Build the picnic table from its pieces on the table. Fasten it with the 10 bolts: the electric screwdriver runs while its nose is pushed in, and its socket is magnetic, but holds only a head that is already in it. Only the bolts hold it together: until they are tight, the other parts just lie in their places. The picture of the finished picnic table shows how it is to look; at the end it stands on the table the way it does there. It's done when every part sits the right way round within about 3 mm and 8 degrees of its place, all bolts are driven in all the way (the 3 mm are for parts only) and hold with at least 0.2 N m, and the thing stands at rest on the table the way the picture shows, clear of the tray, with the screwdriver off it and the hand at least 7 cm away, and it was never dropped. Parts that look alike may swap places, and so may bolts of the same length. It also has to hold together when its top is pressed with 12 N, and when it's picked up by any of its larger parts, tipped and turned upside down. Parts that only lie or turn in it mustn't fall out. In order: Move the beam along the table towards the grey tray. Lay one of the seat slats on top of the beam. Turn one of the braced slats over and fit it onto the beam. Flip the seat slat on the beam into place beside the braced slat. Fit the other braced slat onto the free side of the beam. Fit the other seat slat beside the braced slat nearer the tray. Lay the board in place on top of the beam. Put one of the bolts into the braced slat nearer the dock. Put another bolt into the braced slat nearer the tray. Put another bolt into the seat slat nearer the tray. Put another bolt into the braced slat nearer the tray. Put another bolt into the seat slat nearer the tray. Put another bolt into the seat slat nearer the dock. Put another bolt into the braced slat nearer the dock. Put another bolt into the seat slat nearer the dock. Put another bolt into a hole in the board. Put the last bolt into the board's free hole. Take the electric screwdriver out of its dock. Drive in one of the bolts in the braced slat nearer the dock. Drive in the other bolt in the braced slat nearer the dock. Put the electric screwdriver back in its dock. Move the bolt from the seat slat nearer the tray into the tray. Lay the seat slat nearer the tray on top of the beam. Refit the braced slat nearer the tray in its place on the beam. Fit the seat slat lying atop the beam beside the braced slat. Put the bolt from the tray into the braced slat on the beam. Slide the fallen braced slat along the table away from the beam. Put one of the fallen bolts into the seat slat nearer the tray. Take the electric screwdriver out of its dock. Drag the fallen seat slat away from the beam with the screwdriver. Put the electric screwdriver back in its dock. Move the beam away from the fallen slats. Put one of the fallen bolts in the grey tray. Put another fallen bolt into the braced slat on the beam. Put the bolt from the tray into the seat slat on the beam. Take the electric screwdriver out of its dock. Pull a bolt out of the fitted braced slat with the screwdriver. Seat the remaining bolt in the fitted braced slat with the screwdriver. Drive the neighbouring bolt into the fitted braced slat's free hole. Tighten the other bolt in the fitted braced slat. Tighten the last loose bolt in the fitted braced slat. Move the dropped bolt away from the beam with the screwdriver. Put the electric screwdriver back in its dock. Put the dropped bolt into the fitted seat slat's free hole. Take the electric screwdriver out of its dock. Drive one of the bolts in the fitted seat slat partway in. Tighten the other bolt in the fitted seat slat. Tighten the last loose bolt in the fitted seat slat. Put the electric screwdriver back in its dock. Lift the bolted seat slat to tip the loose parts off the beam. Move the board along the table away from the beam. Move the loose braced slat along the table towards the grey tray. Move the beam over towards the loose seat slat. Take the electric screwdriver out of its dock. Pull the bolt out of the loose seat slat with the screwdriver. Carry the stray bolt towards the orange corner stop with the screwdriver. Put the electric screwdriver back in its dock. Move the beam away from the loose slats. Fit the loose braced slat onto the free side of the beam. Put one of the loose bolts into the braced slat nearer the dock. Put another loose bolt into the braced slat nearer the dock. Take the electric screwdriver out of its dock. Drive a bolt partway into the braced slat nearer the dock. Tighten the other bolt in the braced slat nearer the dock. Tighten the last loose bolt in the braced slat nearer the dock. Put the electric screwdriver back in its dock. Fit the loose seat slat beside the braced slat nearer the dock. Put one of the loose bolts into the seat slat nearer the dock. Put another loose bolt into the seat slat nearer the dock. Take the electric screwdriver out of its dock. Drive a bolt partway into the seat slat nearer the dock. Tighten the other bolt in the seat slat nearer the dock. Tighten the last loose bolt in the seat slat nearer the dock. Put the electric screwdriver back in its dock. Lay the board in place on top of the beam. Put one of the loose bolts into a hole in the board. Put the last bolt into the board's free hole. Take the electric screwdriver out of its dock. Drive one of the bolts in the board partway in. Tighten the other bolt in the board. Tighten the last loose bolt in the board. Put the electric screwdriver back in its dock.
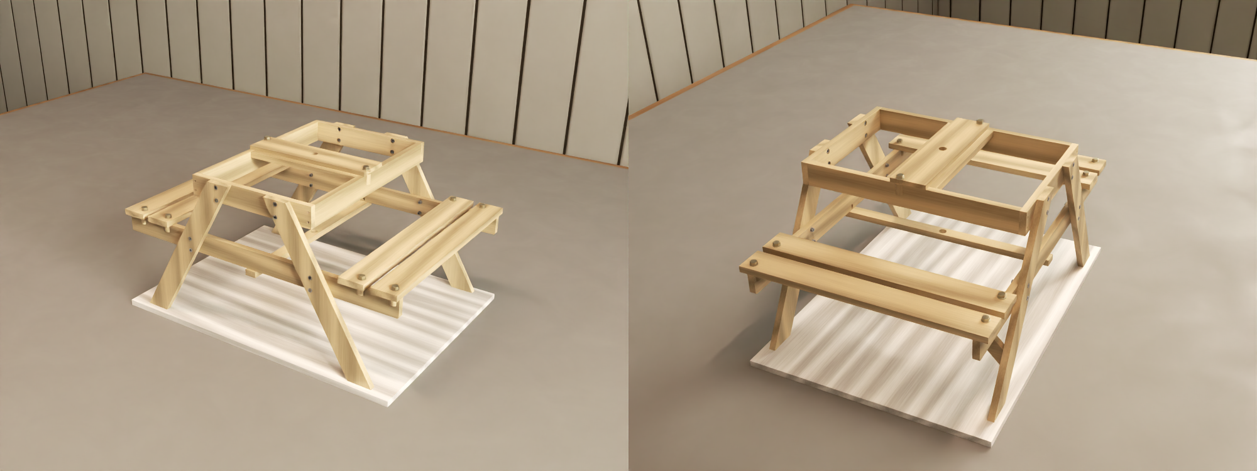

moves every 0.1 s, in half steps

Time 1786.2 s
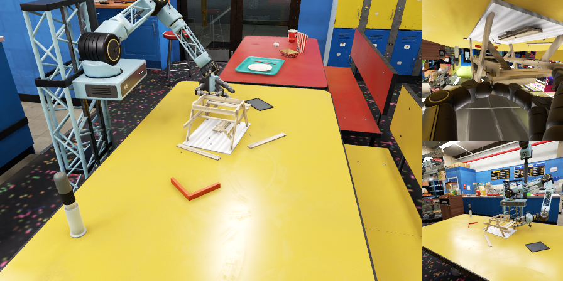C530 R496648630500519402600501500000t500487657i530610668m500510660r470611668e423548716

hold
R501504498
hold
R500502500
hold
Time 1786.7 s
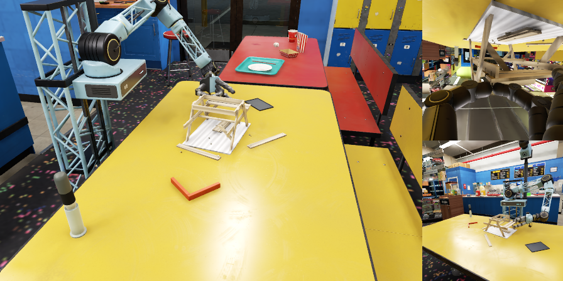C530 R496649630500519402600501500000t500487657i530610668m500510660r470611668e423548716

hold
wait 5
Rt500501500m500497499
R498502499
R498506499
hold
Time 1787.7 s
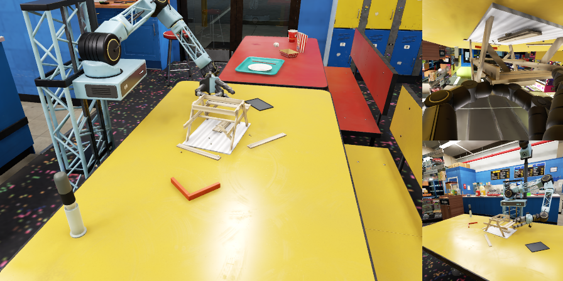C530 R496649630500519402600501500000t500487658i530610668m500509660r470611668e423549717

Rt500502499
hold
hold
hold
hold
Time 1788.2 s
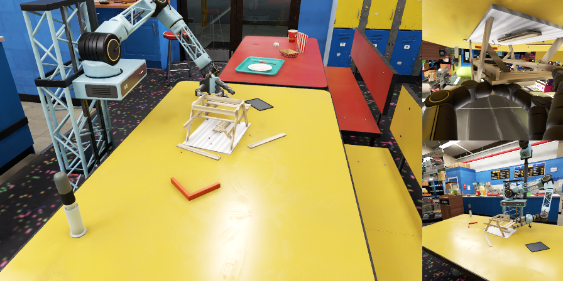C530 R496650630500519402600501500000t500487658i530610668m500509660r470611668e424549717

hold
hold
hold
hold
hold
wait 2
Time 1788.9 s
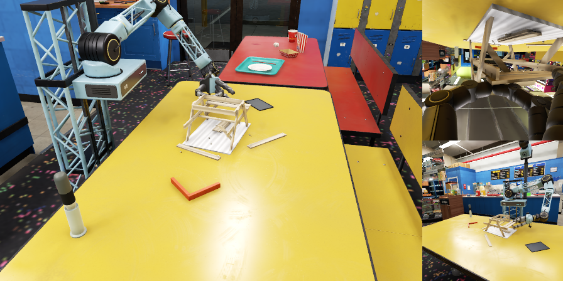C530 R496650630500519402600501500000t500487658i530610668m500509660r470611668e424549717

R500496500
R500492500
R500488500
R502488501
R511488506504500500500
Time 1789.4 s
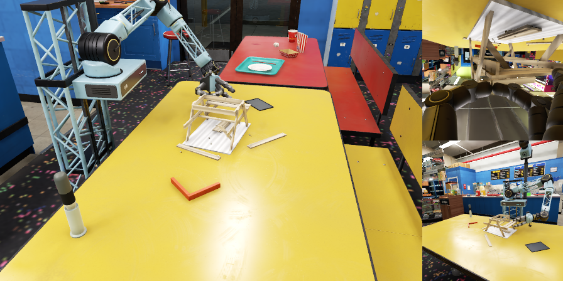C530 R497647630500519402600501500000t500487658i530610668m500509660r470611668e423547716

R522490514512500499500
R539496525521500500500
R552506535528500499500
R564514541533500497500
R571520545538502497500
